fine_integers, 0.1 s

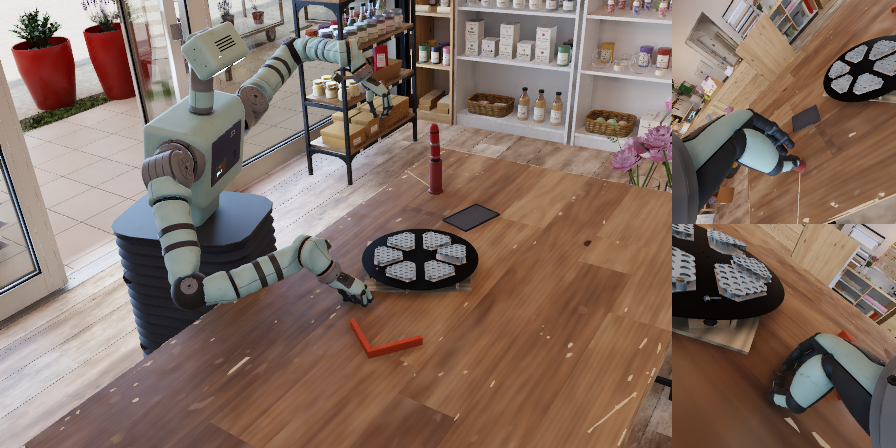R 536 -217 -3, 1 26 -97, 99 -14 -3, 4, tips 15 28 90, 15 51 91, 5 36 62. L 469 332 295, 0 0 -100, -98 18 0, 10, tips 13 -27 105, 18 -51 105, 3 -50 105. Base. Camera 963 -1569 1007, -29 83 -48, 95 29 -7
53595,-21718,-329,-22240,-19154,-2648,361,1509,2769,8983,1506,5132,9062,538,3649,6212,46860,33242,29523,-20135,24063,42,1036,1290,-2746,10491,1785,-5057,10528,341,-5027,10513,0,0,0

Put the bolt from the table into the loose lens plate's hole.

53535,-21688,-548,-22228,-19136,-2609,0,1508,3244,8806,1598,4565,8898,538,3649,5965,46909,33225,29518,-20140,24071,41,1023,1278,-2764,10487,1812,-5097,10497,342,-5040,10520,-3,-11,0
